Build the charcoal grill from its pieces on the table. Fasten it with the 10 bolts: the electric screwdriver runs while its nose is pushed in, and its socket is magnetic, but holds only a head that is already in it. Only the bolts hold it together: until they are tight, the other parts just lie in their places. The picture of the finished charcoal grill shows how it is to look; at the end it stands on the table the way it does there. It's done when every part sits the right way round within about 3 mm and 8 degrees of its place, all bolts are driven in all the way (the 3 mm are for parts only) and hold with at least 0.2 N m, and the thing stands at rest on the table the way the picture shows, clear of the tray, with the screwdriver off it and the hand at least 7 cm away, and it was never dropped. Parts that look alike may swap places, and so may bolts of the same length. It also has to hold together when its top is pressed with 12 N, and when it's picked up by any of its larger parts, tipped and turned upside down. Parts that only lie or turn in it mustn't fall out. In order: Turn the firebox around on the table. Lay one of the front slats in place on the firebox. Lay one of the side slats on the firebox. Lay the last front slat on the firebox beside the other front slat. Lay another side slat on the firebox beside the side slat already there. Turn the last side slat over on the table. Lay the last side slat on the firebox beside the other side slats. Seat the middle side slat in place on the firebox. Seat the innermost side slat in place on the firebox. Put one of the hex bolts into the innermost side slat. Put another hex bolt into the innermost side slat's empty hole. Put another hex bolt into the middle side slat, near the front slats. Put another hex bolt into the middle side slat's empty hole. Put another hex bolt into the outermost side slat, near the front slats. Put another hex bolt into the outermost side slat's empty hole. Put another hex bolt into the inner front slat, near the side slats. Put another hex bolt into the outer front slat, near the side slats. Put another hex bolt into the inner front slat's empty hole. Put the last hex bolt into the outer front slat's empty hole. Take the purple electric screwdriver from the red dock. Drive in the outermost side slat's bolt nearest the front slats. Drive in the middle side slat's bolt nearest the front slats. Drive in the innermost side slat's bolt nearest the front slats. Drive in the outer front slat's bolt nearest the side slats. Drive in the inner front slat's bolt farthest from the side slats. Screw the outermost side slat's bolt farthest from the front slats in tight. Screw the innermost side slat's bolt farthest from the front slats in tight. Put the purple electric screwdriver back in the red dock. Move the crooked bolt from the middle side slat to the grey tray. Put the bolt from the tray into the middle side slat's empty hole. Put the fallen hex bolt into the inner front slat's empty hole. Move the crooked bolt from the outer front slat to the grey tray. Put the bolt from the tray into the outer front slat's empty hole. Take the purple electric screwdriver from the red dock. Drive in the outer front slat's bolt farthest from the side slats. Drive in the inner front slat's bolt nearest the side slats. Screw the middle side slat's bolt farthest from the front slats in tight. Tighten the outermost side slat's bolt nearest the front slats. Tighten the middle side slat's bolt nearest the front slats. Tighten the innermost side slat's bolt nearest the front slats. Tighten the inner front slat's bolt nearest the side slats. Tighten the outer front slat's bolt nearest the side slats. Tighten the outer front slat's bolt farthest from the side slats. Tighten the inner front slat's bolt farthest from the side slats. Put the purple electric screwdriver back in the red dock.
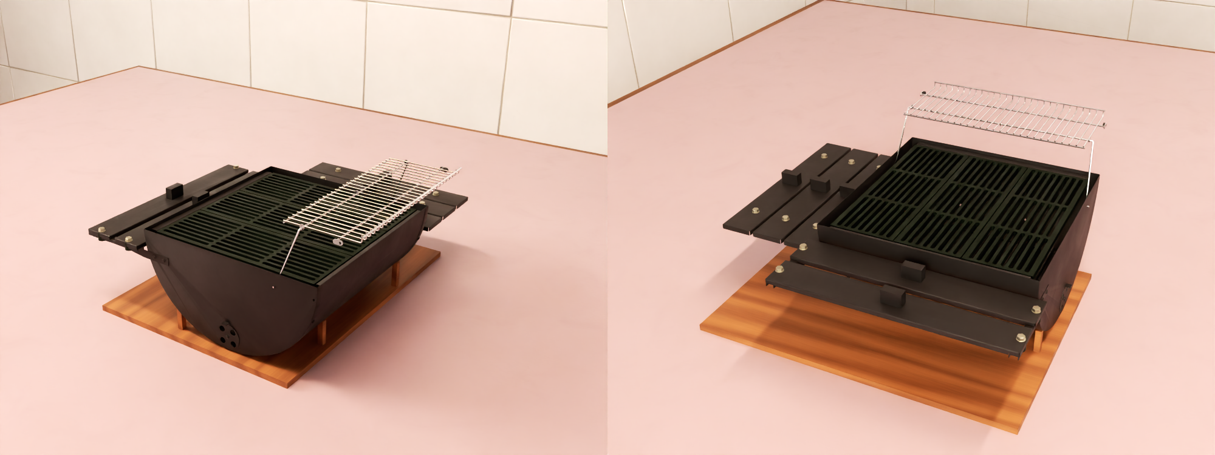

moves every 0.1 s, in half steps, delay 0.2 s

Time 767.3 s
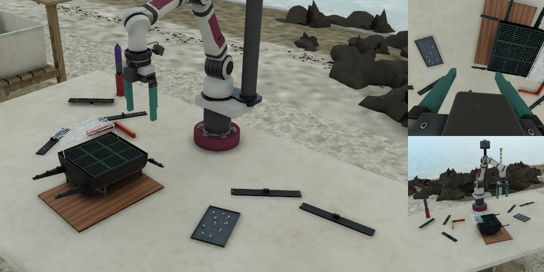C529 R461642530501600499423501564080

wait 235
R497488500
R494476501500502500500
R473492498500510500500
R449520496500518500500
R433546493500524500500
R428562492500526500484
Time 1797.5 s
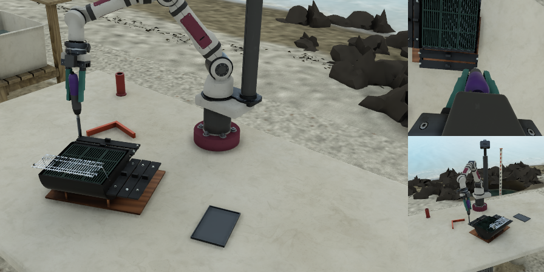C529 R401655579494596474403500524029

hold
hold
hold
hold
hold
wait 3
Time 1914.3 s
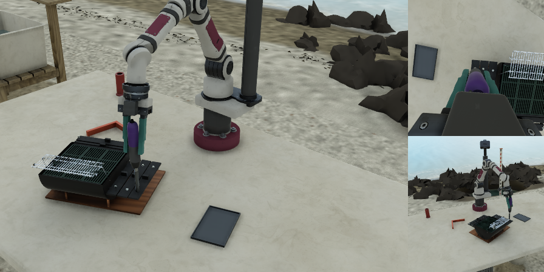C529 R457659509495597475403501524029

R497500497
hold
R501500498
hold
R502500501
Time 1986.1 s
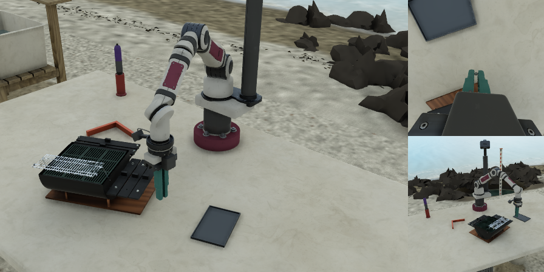C529 R477689499501600501433501426007

R597516458498476499500
R594526459498478499500
R586538462500480497500
R566550471500484497500
R541558482498490499500
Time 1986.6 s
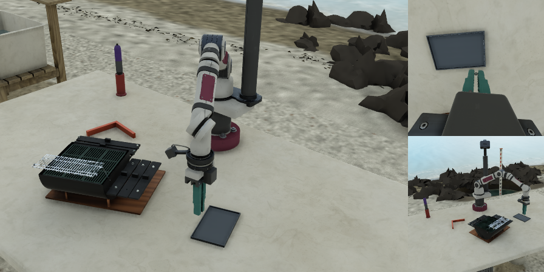C529 R505695488500600501452501412007

R518552491
R504538495
R498526499498500499500
R500518500
R500512500
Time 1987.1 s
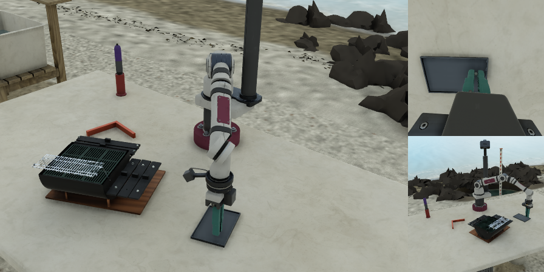C529 R512707485501600501458502409007

R498508499500500500505
hold
hold
hold
hold
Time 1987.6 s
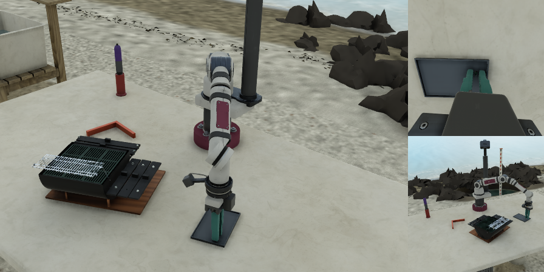C529 R512709485501600501458502409012

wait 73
R500492500
R502478501
R502464501500510500500
R500452500500532500500
R499454502500552500500
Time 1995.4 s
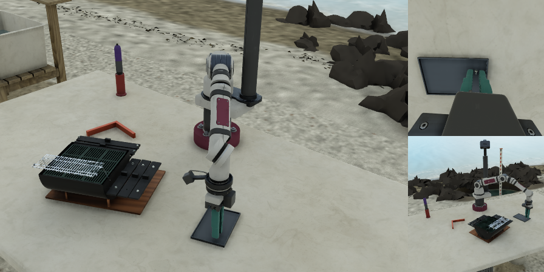C529 R512706485501600501457501410012

R497470500500566500500
R497488500500570500503
R497496500500572500500
R499498502500572500497
R499500502500572500500
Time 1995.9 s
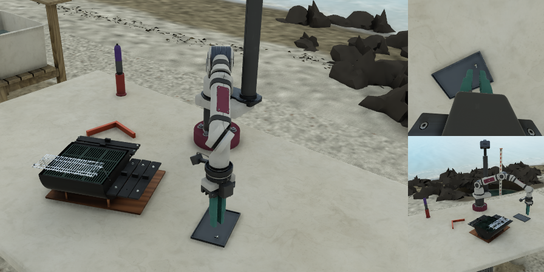C529 R512698485501600500414501449015

R499500502500572500500
R499500502501572498500
R499498502501572498500
R499500502500572500500
R497500500500572500500
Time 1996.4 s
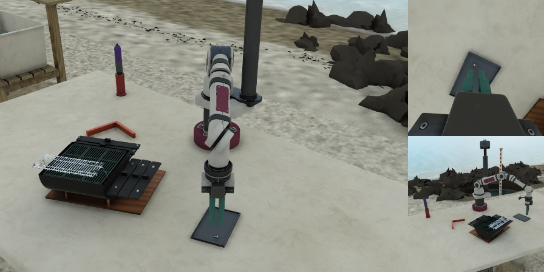C529 R512698485501600500401501513009

R497500500500570500500
R499498502500572500500
R499498502500572500500
R499500502500572500500
R497500500500572500500
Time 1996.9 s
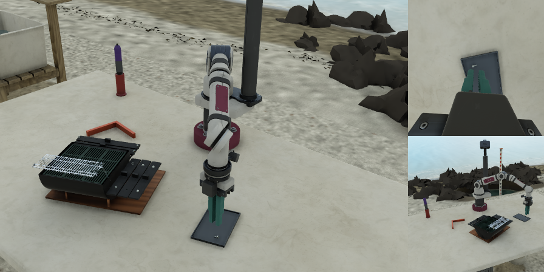C529 R511697485500600499430501572009

R499498502500572500500
R499498502500570500500
R497500500500572500500
R497500500500572500500
R500504500500570500500
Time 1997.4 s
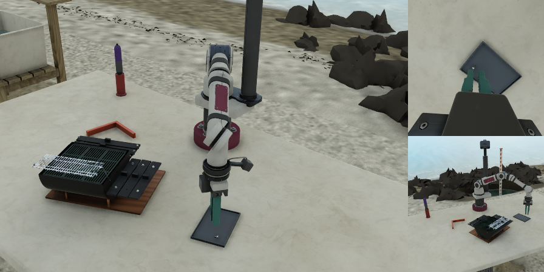C529 R510697485500600499489501599009

R500512500500568500500
R499520502500554500500
R499526502500530500500
R500522500500512500500
R500512500
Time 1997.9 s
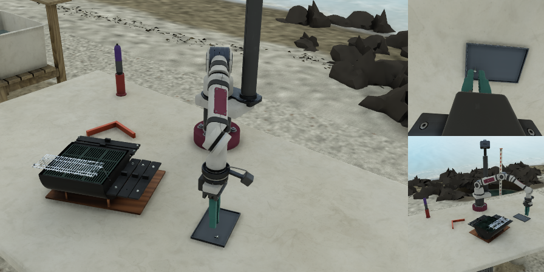C529 R510700485499600500538500592009

hold
hold
hold
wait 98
R503502497
R507508495
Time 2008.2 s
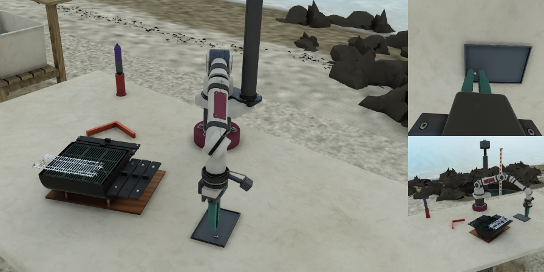C529 R510703485499600500541500591009

R514516493
R519522490
R518526491498502499500
R509524495
R504518498
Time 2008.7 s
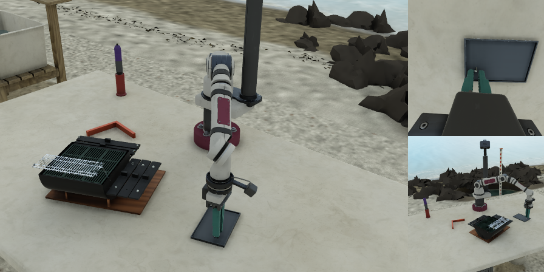C529 R513707483500600500541500591009

R501510498
hold
hold
R500500500
hold
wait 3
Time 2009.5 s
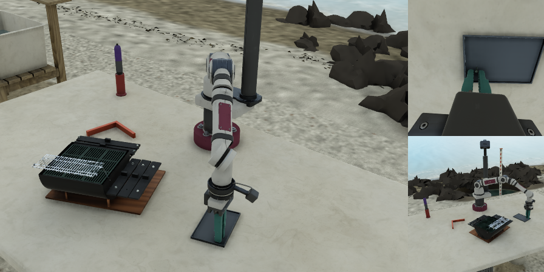C529 R514710483500600499542501591009

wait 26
R500502500
R500504500500500500497
hold
hold
hold
hold
hold
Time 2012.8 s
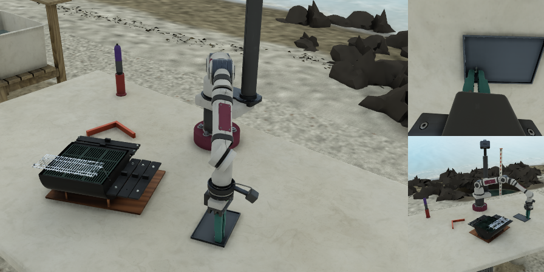C529 R514710483500600499542501591006

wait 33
R498492499502498501500
R496476502502494501500
R486464507505482507500
R470460517514460514500
R458464522519444521500
R454470524522436524500
R453476526526434525500
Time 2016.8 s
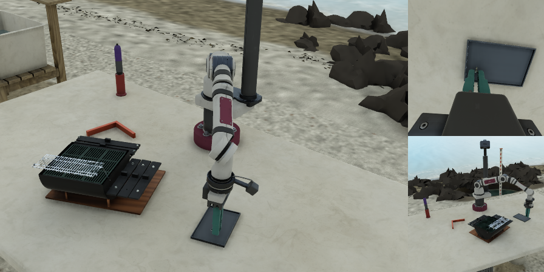C529 R509703485492600505522497597006

R451480524528434523500
R451480524532434521500
R451478524535436521500
R452478523536436519500
R454478524538438516500
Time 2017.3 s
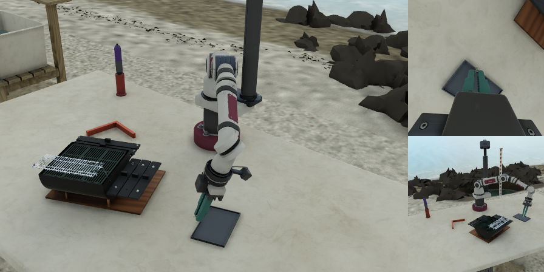C529 R498697491469594515472476593006

R454480524541438516500
R452480523544440516500
R452480523544440516500
R455478523545442514500
R454478521548444514500
